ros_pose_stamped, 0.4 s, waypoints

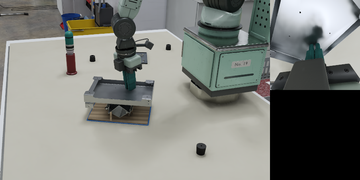R 361 21 87, -14 -5 -99, 34 -94 0, 6. Camera 674 1009 591, -28 -85 -45, -95 31 2
pose: {position: {x: 0.3612, y: 0.0209, z: 0.0875}, orientation: {x: 0.982, y: 0.174, z: -0.071, w: 0.011}}
gripper: {position: 0.0061}

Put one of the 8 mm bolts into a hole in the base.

pose: {position: {x: 0.3612, y: 0.0209, z: 0.0852}, orientation: {x: 0.982, y: 0.174, z: -0.071, w: 0.011}}
gripper: {position: 0.0000}
